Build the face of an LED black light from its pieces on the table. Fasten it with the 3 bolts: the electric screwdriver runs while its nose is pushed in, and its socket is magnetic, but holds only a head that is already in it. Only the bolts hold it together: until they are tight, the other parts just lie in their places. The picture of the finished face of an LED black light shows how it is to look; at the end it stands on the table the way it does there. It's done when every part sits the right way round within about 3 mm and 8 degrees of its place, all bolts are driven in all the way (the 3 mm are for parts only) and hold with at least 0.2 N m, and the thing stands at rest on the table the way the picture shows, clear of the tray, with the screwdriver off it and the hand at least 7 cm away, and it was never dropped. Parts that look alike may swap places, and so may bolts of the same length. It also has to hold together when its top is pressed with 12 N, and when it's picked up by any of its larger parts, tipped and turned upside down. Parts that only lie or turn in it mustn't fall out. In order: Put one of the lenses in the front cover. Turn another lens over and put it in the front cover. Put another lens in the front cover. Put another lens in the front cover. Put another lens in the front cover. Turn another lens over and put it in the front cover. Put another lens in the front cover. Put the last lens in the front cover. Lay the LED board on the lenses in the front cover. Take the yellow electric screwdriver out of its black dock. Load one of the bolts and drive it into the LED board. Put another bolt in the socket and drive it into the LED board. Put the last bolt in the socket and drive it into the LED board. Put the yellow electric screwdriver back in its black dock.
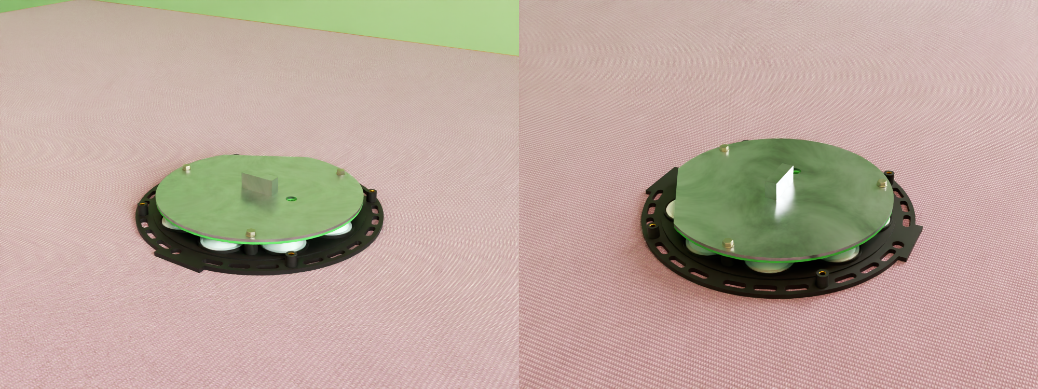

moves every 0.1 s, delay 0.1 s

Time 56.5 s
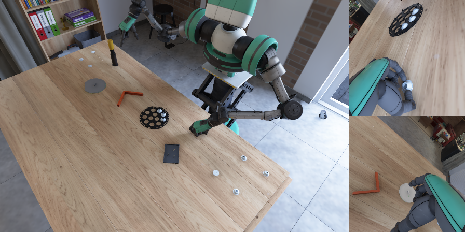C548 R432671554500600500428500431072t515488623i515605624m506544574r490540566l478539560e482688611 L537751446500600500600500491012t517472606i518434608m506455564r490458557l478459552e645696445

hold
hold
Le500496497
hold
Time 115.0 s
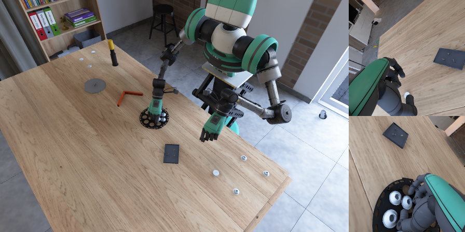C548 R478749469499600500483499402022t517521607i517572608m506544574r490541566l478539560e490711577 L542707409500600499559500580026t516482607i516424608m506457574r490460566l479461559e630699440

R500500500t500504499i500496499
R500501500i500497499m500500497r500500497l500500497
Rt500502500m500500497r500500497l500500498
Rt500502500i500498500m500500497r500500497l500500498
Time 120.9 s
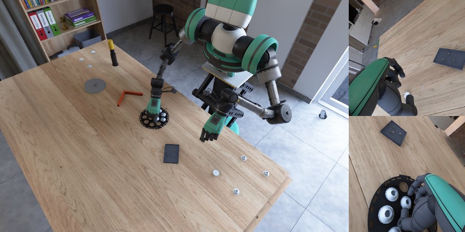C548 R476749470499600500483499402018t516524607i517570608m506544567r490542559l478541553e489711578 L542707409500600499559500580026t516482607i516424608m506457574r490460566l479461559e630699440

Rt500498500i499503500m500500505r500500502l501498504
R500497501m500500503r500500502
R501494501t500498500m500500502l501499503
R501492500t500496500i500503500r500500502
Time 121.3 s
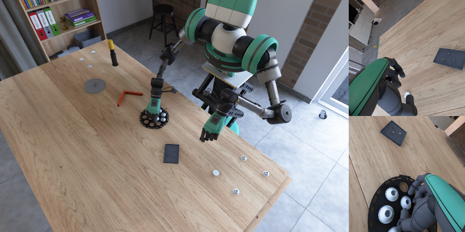C548 R476749470499600500483499402021t516522607i517572608m506543573r490542562l479539557e489710578 L542707409500600499559500580026t516482607i516424608m506457574r490460566l479461559e630699440

R500491500r500500502
R500490499l500500501
R500492499
R500495499r500499501
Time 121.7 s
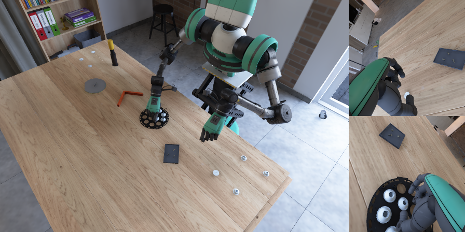C548 R476745470499600500482499402026t516519607i517575608m506543574r490542564l479539559e488710577 L542707409500600499559500580026t516482607i516424608m506457574r490460566l479461559e630699440

R500498500
hold
Rr500499501
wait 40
R500493500 L502504497500502500500
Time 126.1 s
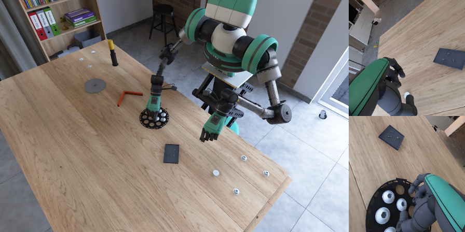C548 R476744470499600500483499402026t516518607i517575608m506543574r490540566l479539560e488710577 L542707409500600499559500580026t516482607i516424608m506457574r490460566l479461559e630699440

R500484501 L504509492500505500500
R496474506501501500500 L507516485500508500500
R490466513501502499500 L510522480500511500500
R484467522500505499500 L512527476500514500500
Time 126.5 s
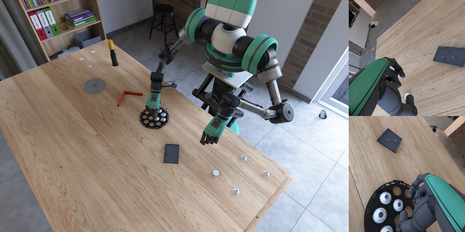C548 R474736472500600500481500402026t516518607i517575608m506543574r490540566l479539560e485707578 L544712404501600500566500575026t516482607i516424608m506457574r490460566l479461559e636698442

R479473531500509500500 L513529474500515500500
R475480538500512500500 L514530471500515501500
R473485542501512500500 L515530469500514501500
R472488543501510500500e501487535 L514530472500513500500
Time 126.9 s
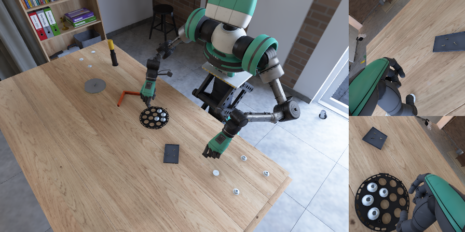C548 R466726484500600499470499405026t516518607i517575608m506543574r490540566l479539560e483703587 L549723394500600500580500560026t516482607i516424608m506457574r490460566l479461559e642697444

R471488542500509499500 L510530478500513500500
R470488542500509499500 L507528485499509500500
R470488542501509500500 L505526490499504500500
R471487542501510500500 L503521495
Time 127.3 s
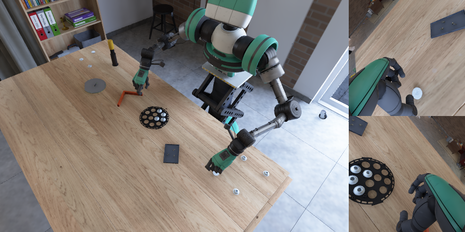C548 R452720504500600499455500411026t516518607i517575608m506543574r490540566l479539560e483694606 L554737384501600500590500545026t516482607i516424608m506457574r490460566l479461559e642697444

R472487542501511500500 L501516497
R473488542501512500500e511490523 L501509499
R473488543501512500500 L501504500
R472487542501512500500 L500500500
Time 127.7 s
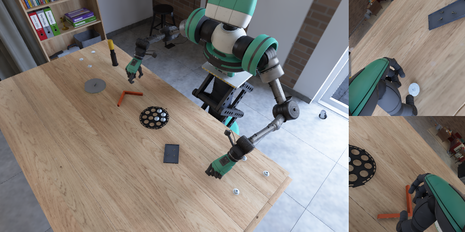C548 R439714522500600500441500420026t516518607i517575608m506543574r490540566l479539560e488690617 L555744382501600500590500544026t516482607i516424608m506457574r490460566l479461559e641699445

R471487541501512500500
R473488538501511500500
R475489534501509500500
R481491526501507500500
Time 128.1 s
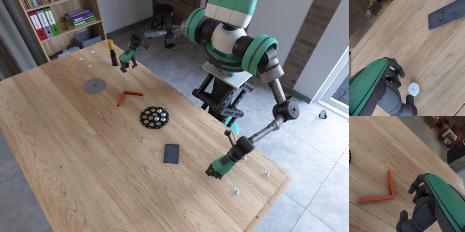C548 R427709539500600500428500430026t516518607i517575608m506543574r490540566l479539560e491690620 L555743382500600500590500544026t516482607i516424608m506457574r490460566l479461559e641699445

R488494518500505500500
R494498510500503500500
R498499504
hold
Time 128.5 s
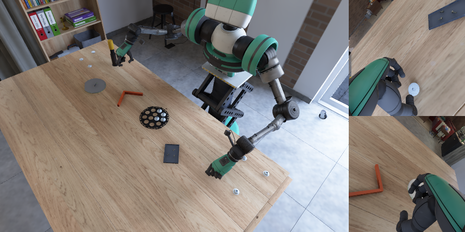C548 R423707545500600499424500435026t516518607i517575608m506543574r490540566l479539560e492690620 L555743382501600500590500544026t516482607i516424608m506457574r490460566l479461559e641699445

R500500500
hold
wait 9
L501503501
L502507503
